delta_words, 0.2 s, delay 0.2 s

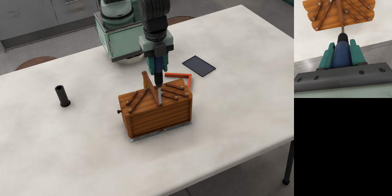R -9 581 719, 0 100 0, 95 0 31, 34. Camera 920, -5 70 71, 100 8 0

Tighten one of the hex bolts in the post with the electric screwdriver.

R left 2 away 5 close 34
